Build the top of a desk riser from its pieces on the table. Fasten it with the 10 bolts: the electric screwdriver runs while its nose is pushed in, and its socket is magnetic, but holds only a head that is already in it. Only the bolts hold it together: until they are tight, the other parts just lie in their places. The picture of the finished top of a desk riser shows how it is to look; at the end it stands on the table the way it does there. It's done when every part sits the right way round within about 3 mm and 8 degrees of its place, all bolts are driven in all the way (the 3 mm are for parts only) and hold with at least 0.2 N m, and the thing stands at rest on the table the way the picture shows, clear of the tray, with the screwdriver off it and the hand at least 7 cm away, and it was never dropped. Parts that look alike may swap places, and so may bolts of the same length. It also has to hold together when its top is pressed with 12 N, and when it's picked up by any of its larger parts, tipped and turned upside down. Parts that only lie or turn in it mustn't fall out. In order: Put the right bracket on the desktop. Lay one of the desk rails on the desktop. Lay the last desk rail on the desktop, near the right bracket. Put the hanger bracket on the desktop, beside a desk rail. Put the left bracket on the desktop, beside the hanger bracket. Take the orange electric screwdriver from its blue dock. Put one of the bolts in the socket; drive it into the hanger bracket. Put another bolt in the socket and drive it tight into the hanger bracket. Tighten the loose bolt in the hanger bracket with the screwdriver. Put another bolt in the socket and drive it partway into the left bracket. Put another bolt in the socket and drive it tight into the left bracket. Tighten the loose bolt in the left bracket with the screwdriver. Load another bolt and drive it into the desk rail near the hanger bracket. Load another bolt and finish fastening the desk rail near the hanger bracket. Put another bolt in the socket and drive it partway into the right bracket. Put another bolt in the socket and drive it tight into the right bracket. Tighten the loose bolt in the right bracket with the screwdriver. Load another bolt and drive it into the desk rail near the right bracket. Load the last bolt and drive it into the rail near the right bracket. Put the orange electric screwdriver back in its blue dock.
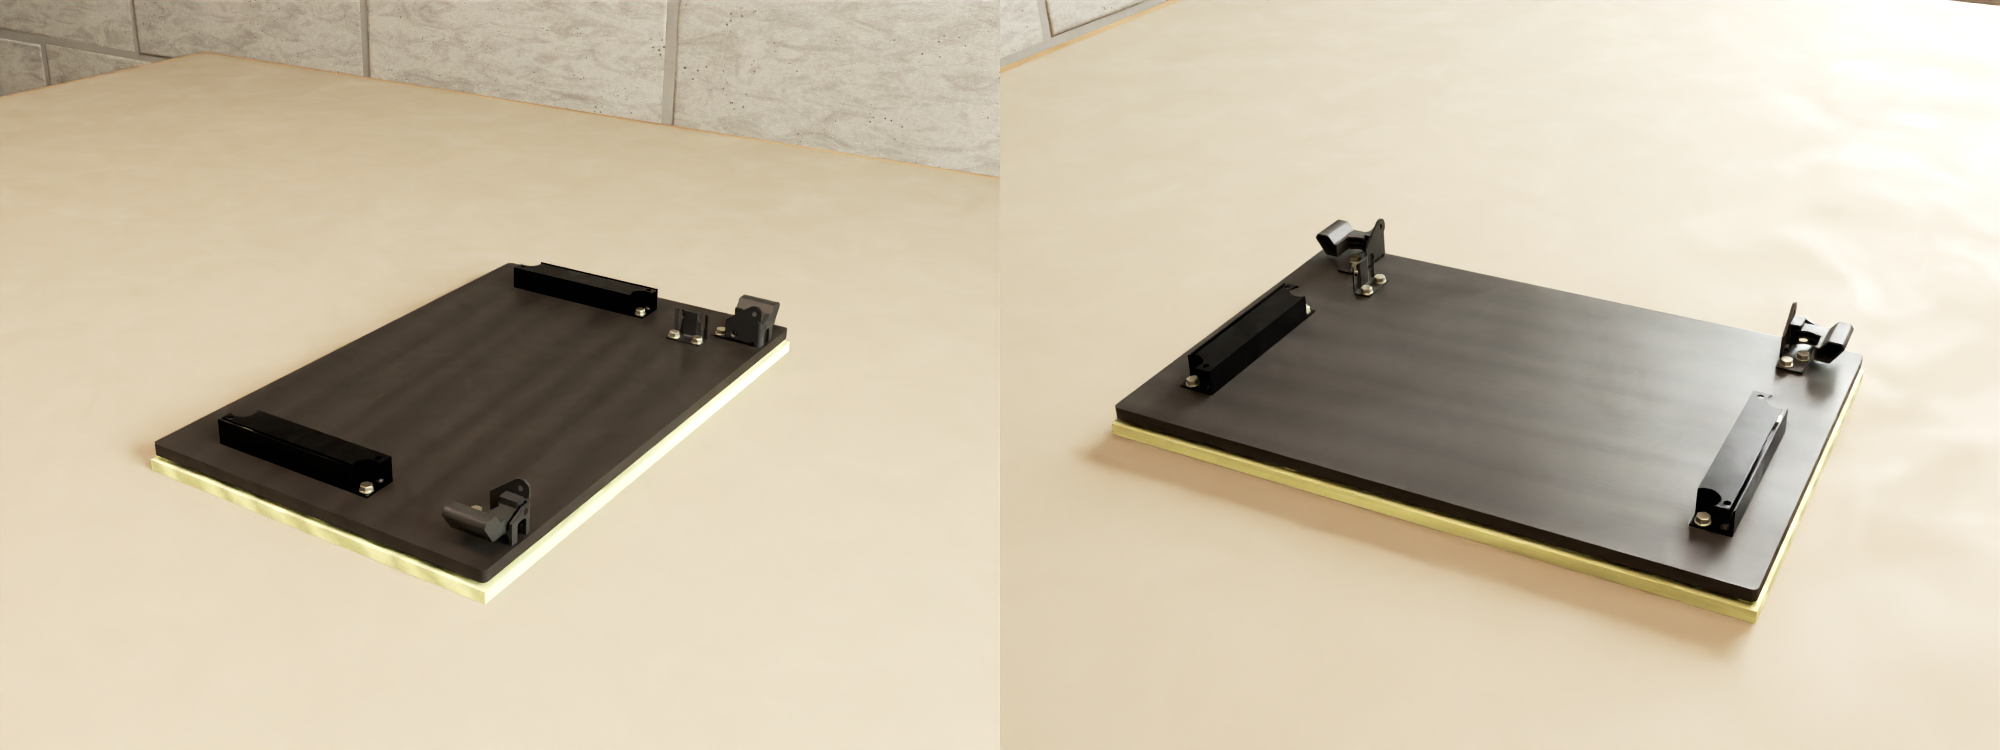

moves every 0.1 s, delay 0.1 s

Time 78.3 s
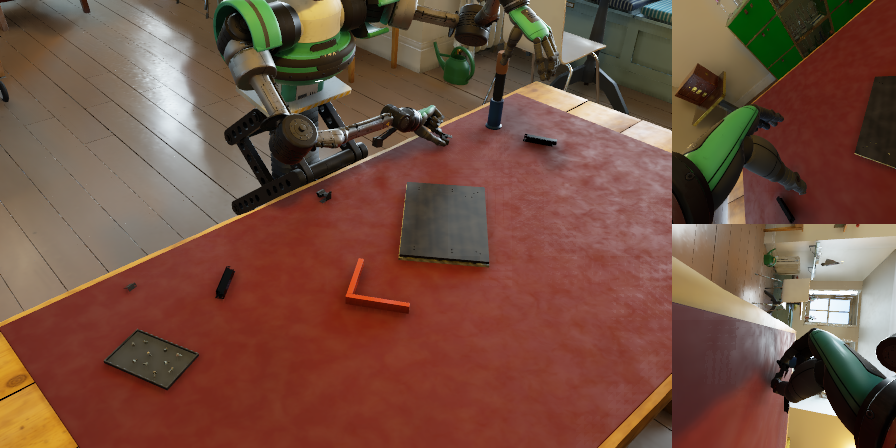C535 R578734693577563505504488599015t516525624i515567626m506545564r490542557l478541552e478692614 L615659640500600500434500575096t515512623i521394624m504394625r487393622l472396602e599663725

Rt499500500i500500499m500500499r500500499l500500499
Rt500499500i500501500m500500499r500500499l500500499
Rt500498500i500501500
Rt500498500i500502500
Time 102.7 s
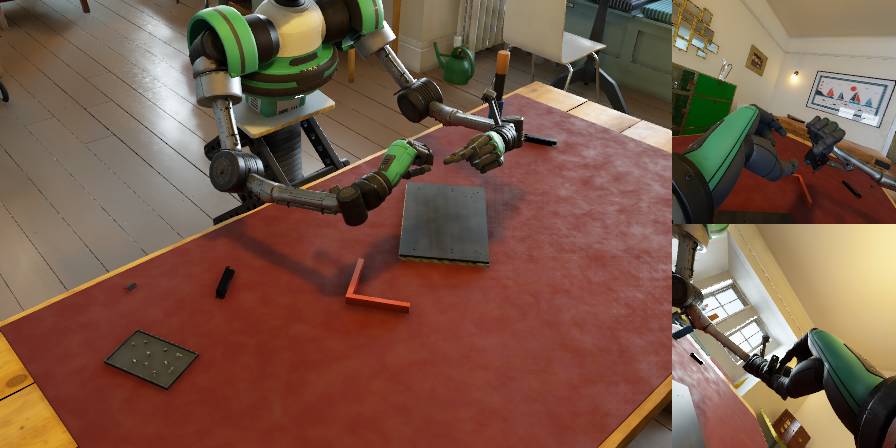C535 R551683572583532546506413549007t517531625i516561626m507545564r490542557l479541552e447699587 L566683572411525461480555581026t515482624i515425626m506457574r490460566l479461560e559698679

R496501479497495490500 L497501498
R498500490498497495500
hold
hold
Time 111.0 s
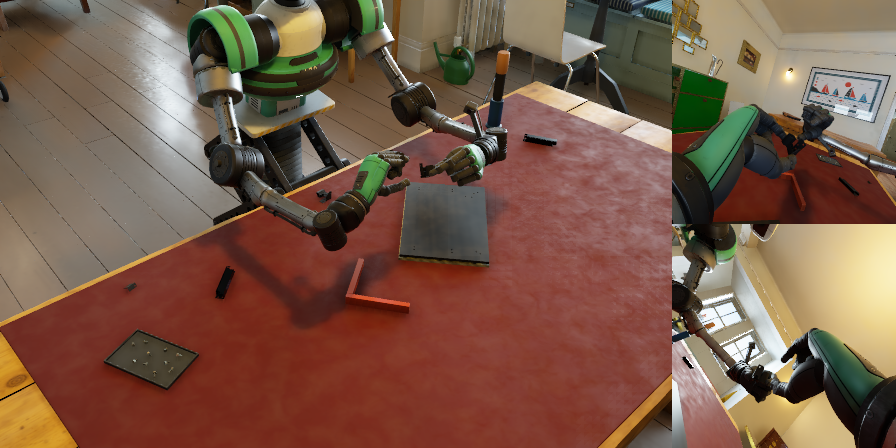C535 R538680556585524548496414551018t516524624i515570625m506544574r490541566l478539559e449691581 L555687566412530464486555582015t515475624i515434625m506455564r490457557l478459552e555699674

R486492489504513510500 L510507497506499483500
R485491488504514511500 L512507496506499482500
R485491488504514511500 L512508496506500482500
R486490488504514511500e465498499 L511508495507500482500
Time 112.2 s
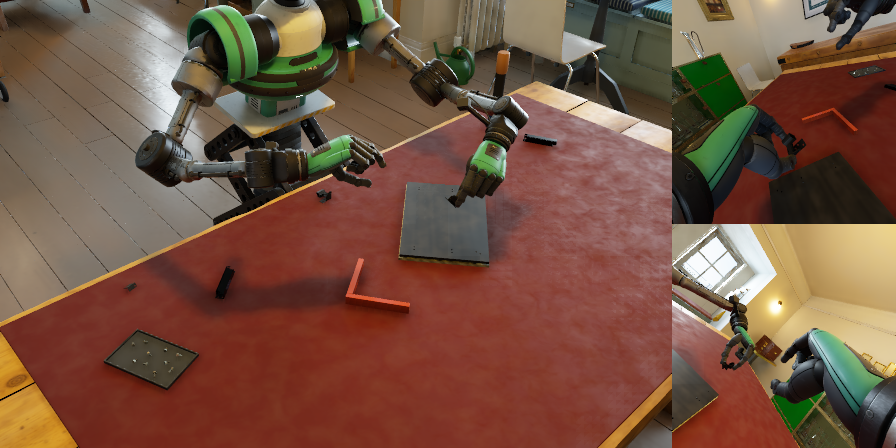C535 R520670539577563503562423518018t516524624i515570625m506544574r490541566l478539559e407684579 L571701561462591483518526595015t515475624i515434625m506455564r490457557l478459552e567679668

R487491487504514511500 L509512495507499483500
R489492489503512509500 L510512495507499482500
R491493491502510507500 L509512494507500482500t499493498
R494496494501506505500 L510513494507500482500
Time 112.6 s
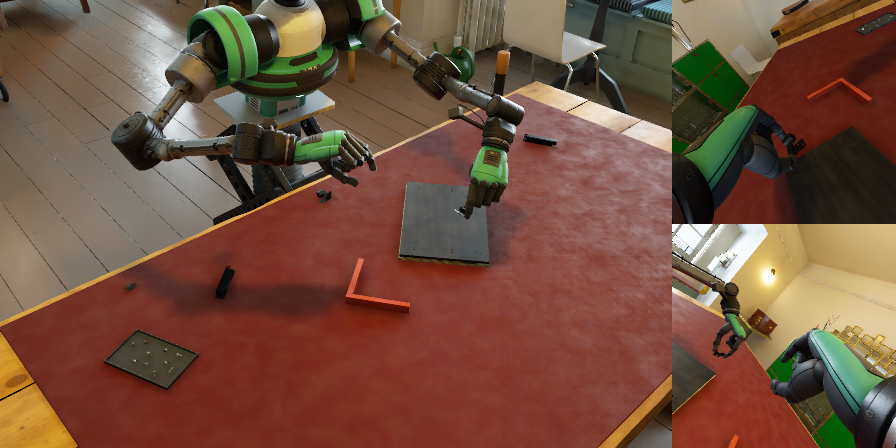C535 R515667534569572494572431504018t516524624i515570625m506544574r490541566l478539559e400675578 L576706559483598491521513597015t515475624i515434625m506455564r490457557l478459552e567675666

R497498498 L509513495507500482500
L509514495507499482500t501492499
L509514495507499483500
L510517495508499483500t502492499
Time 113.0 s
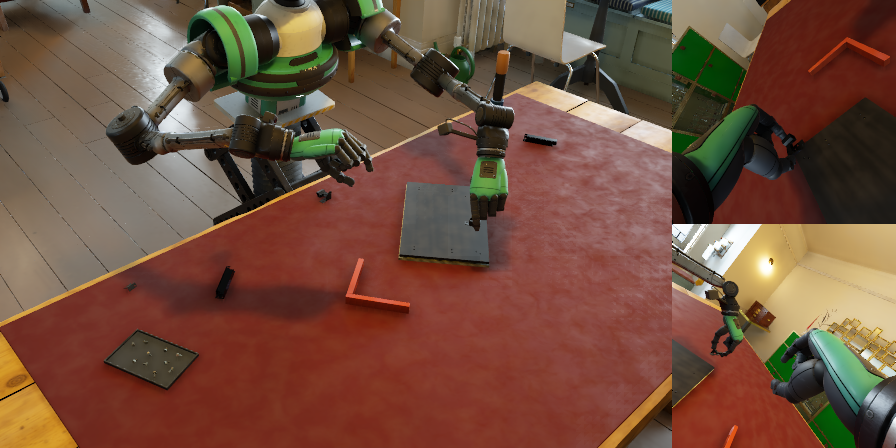C535 R514667533566574492575434500018t516524624i515570625m506544574r490541566l478539559e397671578 L580712557508600502522497597015t514475624i515434625m506455564r490457557l478459552e565670661

L510519495507500483500
L508522496506500485500
L505524497504500489500
L502523498
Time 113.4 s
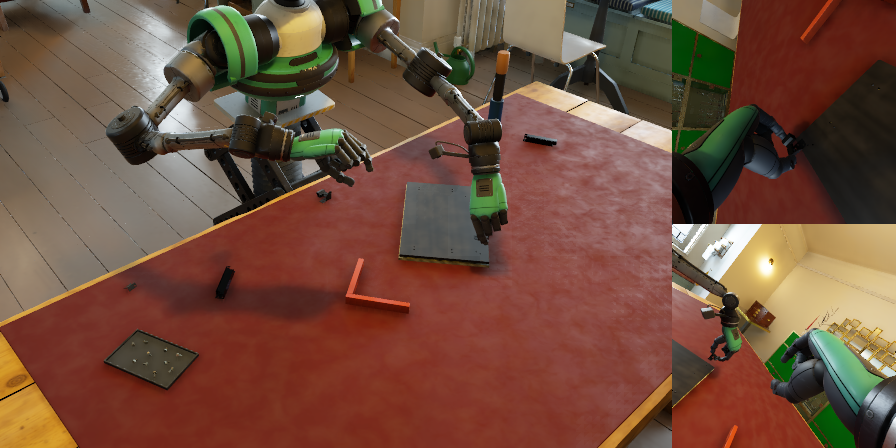C535 R514667533566574492575434501018t516524624i515570625m506544574r490541566l478539559e397671578 L585720556529595512519482596015t515475624i515434625m506455564r490457557l478459552e559668655

L501519499
L500511500
L500504500
hold
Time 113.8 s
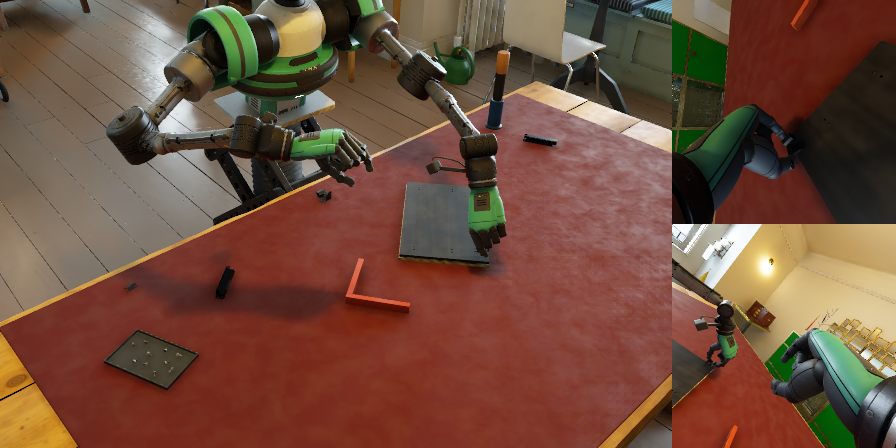C535 R514667533566574492575434501018t516524624i515570625m506544574r490541566l478539559e397671578 L586727555532594512519481596015t515475624i515434625m506455564r490457557l478459552e556669653

hold
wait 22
Lt500493499i501507499
L501502500501500501500t500494499i501506499m500500501
L501504501t501495499i501505499r500501501l500500501
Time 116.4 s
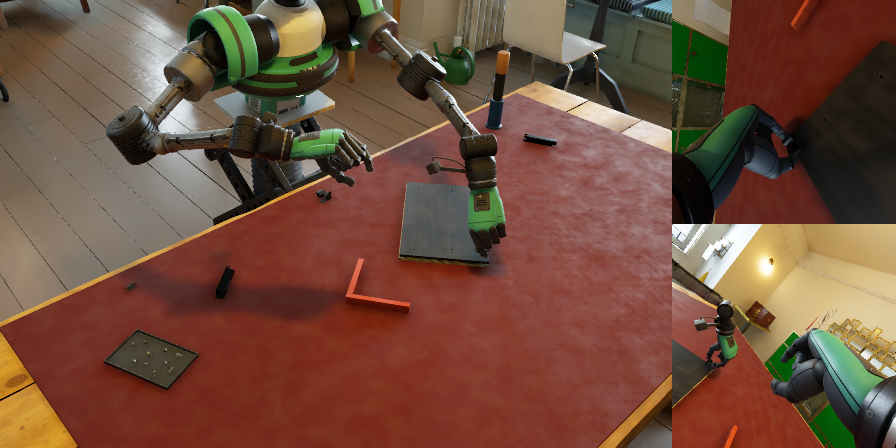C535 R514667533566574492575434501018t516524624i515570625m506544574r490541566l478539559e397671578 L586727555532594512519481596015t514475624i515434626m506455564r490457557l478459552e556669653

L500504500501499501500m500500502r500501502l500500502
L501503501t501496499i501504499m500501503r500501502e499495498
L500501500500500501500t500496499i500504499r500500502l501501502
Lm500500502r500500502
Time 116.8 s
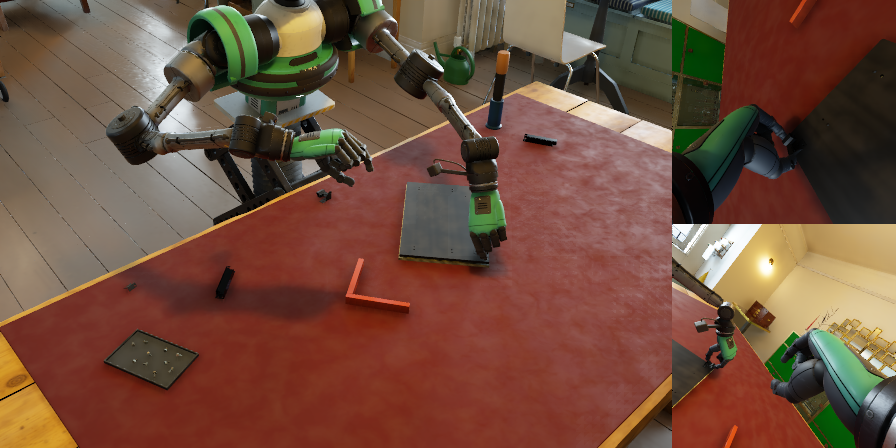C535 R514667533566574492575434501018t516524624i515570625m506544574r490541566l478539559e397671578 L586729556530594514518480596015t515475624i515434626m506456567r490459559l478459554e554667651

hold
Lm500500502l500500501
hold
Lr500500501
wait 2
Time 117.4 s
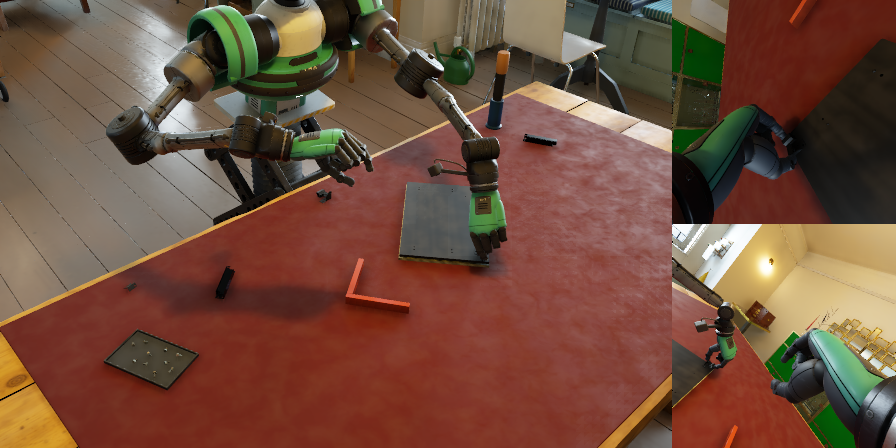C535 R514667533566574492575434501018t516524624i515570625m506544574r490541566l478539559e397671578 L586729556530595514519480596015t515475624i515434626m506457569r490459562l479460556e554667651

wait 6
Lt500497500i500503500
Lt500499500i500501500
Lt500501500i500499500
Lt500501500
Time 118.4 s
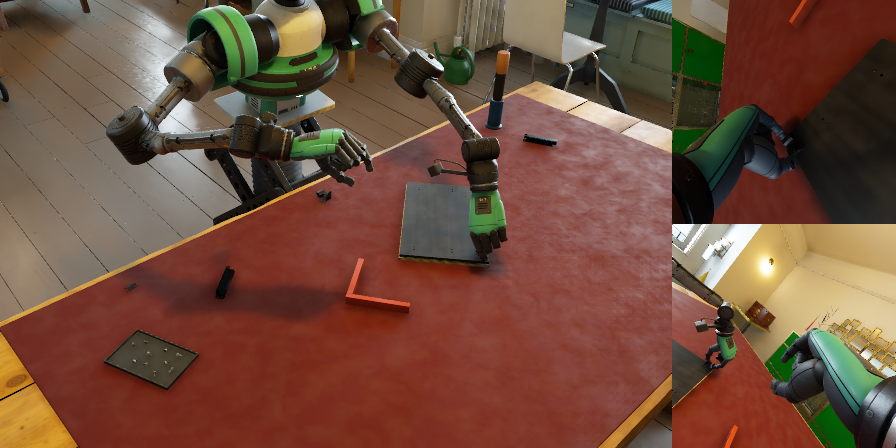C535 R514667533566574492575434501018t516524624i515570625m506544574r490541566l478539559e397671578 L586729556530595514519480596016t515476625i515433626m506457569r490459562l479460556e554667651

Lt500502500i500498500
Lt500504500i500494500m500500501r500500501l500500501
Lt500505500i500493500m500500503r500501502l500501502
Lt500503500m500500503r500501503l500501503
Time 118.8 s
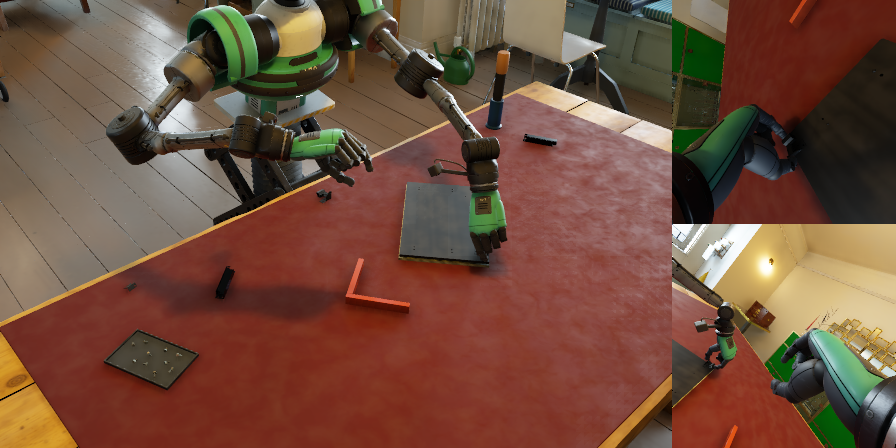C535 R514667533566574492575434501018t516524624i515570625m506544574r490541566l479539559e397671578 L586729556530595514519480596021t514479624i515429626m506457570r490459562l479460556e554667651

Li500498500m500500503r500501503
hold
L500498500l500500501
L499493500t501500500m500500501
L499487500
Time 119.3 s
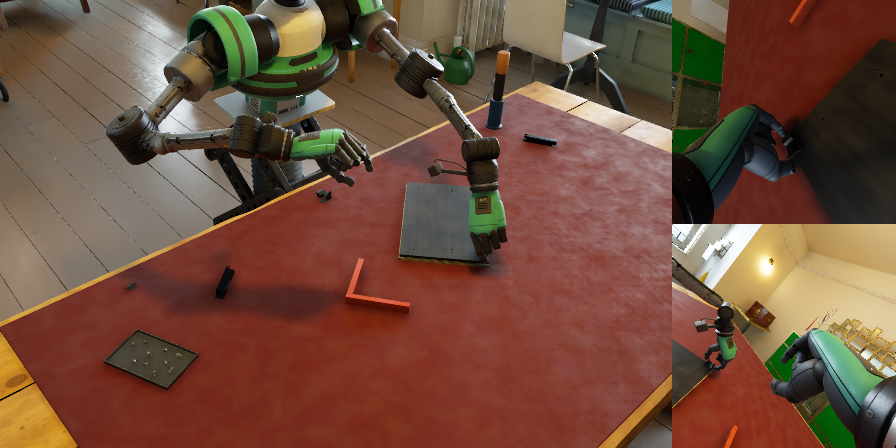C535 R514667533566574492575434501018t516524624i515570625m506544574r490541566l479539559e397671578 L586729556530595514519480596025t514481624i515425626m506457574r490460566l479461559e554667651

L498480499e509492503
L497476499
L496478499
L497483499
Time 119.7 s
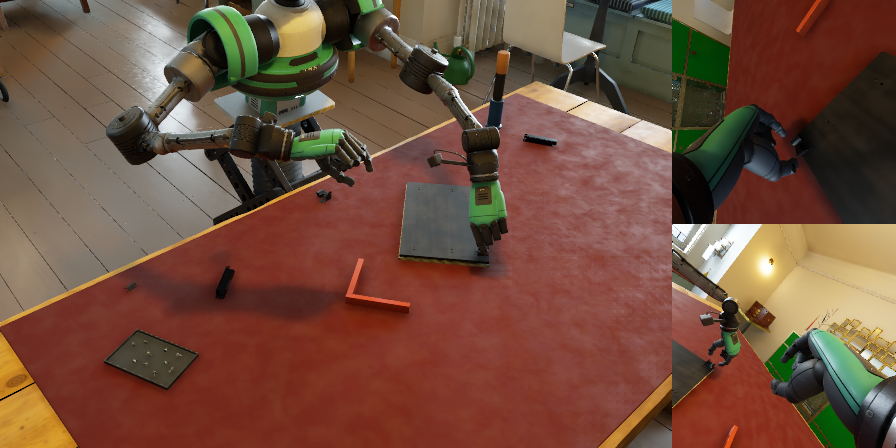C535 R514667533566574492575434501018t516524624i515570625m506544574r490541566l479539559e397671578 L585721555530594513519480596025t515481624i515425626m506457574r490460566l479461559e557664652

L498490500
hold
L500499500
hold
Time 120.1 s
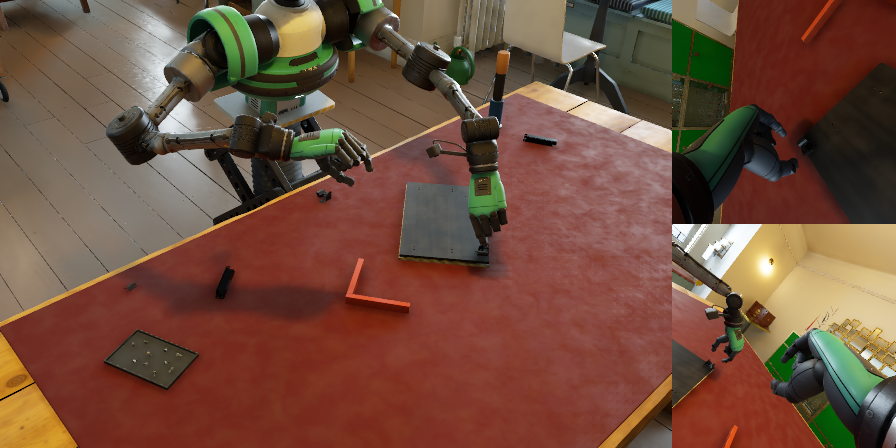C535 R514667533566574492575433501018t516524624i515570625m506544574r490541566l479539559e397671578 L584717555530595514519480596025t515481624i515425626m506457574r490460566l479461559e558663652

hold
hold
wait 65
Lt500498500i500503500
L503500507499496500500t500495500i500507500
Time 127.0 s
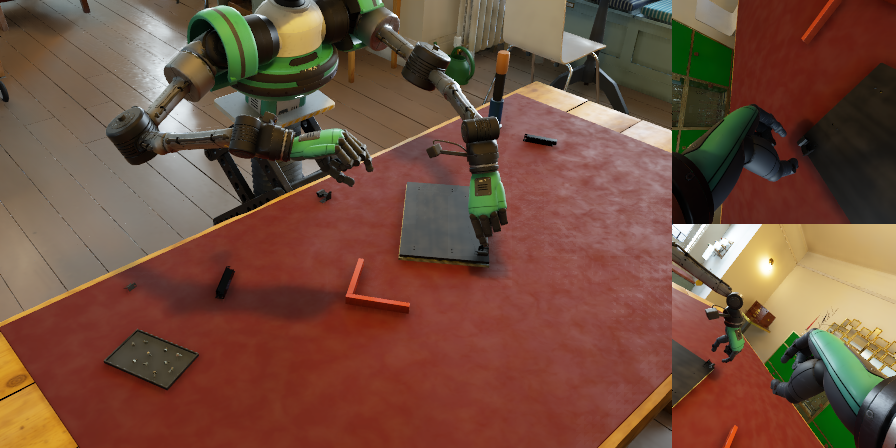C535 R514667533566574492575434501018t516524624i515570625m506544574r490541566l479539559e397671578 L584717555530595514519480596025t515481624i515425626m506457574r490460566l479461559e558663652

L506500515497491500500t500495500
L511501525496486500500t500495500i500505500
L512502530495484500500t499500500i500503499
L513502533494482500500t500495499i501507498m500500499r500500499l500500499
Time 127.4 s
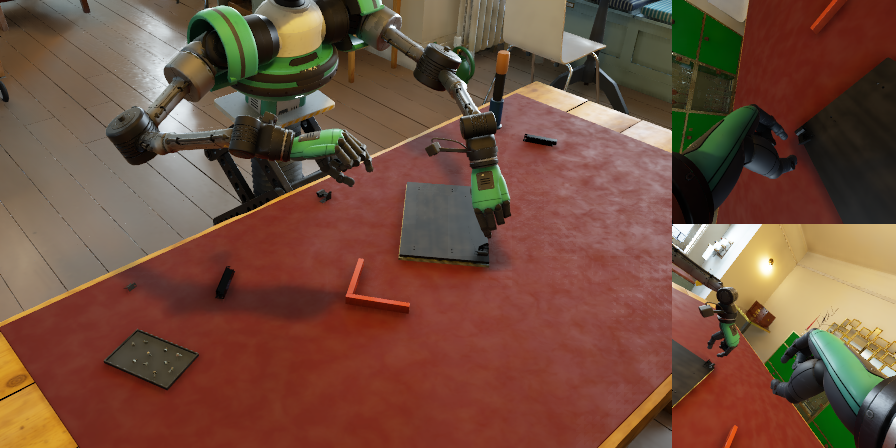C535 R514667533566574492575433501018t516524624i515570625m506544574r490541566l479539559e397671578 L588717563528595513502486599016t515475624i515433626m506457574r490460566l479461559e569668665

L513501533494481500500t500491498i501510497m500500497r500500497l500500497e524507537
L513501532495481500500t501489497i501511497l501500497
L513501532495482500500m500500497r500500497l501499497
L514502532495482500500t500505502i499492503m500500502r500500502l500500502
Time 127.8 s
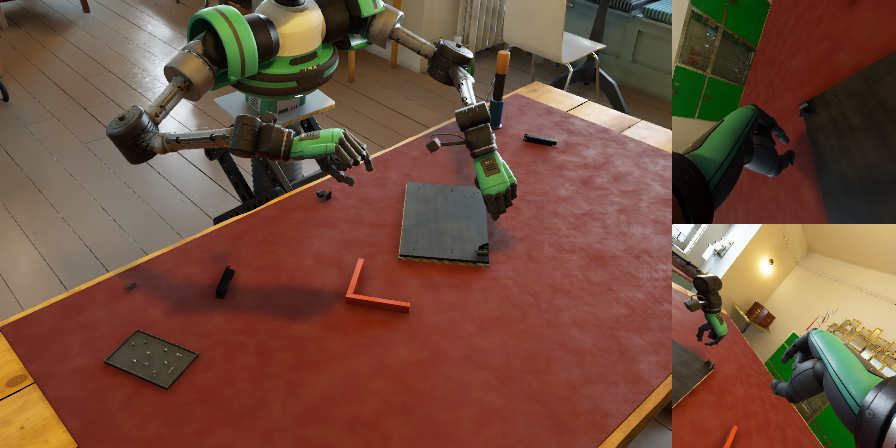C535 R514667533566574492575433501018t516524624i515570625m506544574r490541566l479539559e397671578 L592718575525596512478494597001t516466622i516443623m507457571r490460563l479461557e577670676

L514501531494481500500r500500502l500500502
L513501531494481500500i499491502
L513500532495481500500m500500501r500500502l500500502
L514500533495482500500
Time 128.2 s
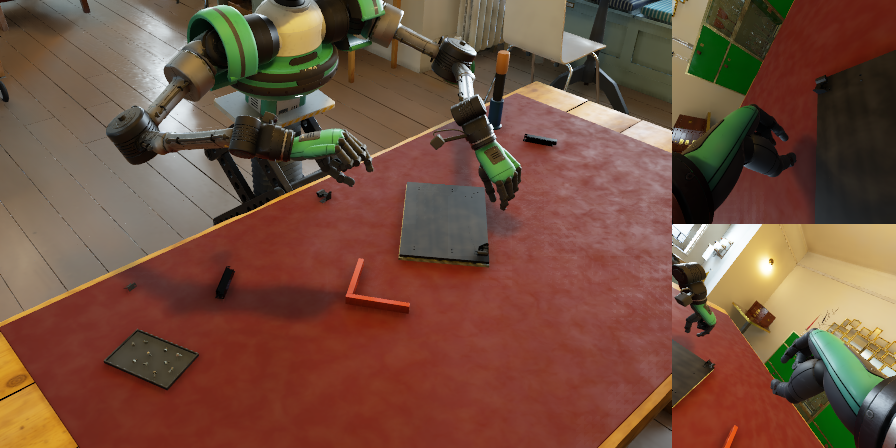C535 R514667533566574492575433501018t516524624i515570625m506544574r490541566l479539559e397671578 L598718589522597509453502588012t515472625i515434625m507457574r490460565l479461558e581674689

L514500532495482500500l500500501
L514501532495481500500e505500525
L514501532495481501500
L514501532495481500500
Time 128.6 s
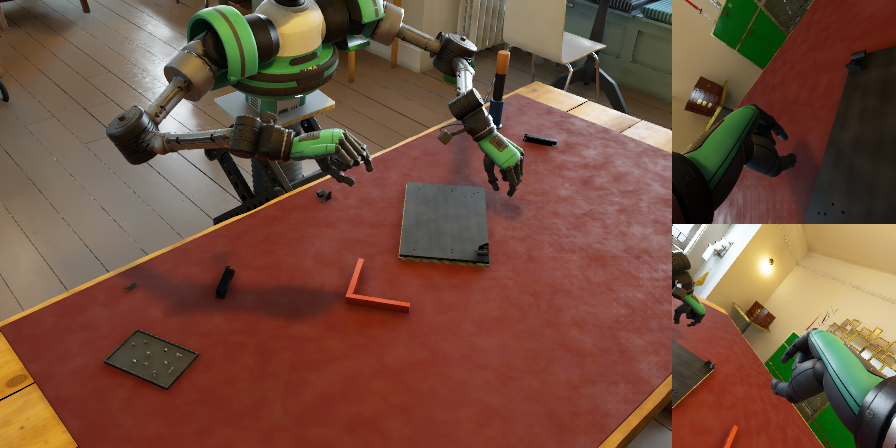C535 R514667533566574492575433501018t516524624i515570625m506544574r490541566l479539559e397671578 L604719602520598507431509572013t515473625i515434625m507457574r490460566l479461560e583675701

L514501532495482500500
L513501531495482500500
L513501532495481500500
L512502532495481500500
